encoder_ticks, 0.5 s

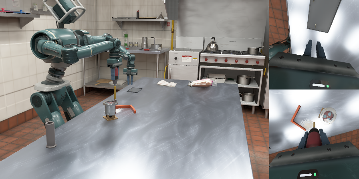R joints 83 31 -77 98 -96 100 -108, 469 -112 235, 2 -1 -100, -12 -99 0, 36. L joints 107 81 -134 104 -91 61 111, 373 434 83, 1 -7 -100, 100 -1 1, 16. Torso joints 408. Base. Camera 1095 -1598 553, -31 92 -24, 95 32 1
2991,2402,1170,3160,959,3181,820,36,3262,2965,524,3231,1014,2739,3314,16,408,0,0,2048

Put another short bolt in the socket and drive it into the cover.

2994,2402,1173,3161,962,3185,821,0,3186,2929,508,3167,987,2670,3397,18,406,0,0,2048
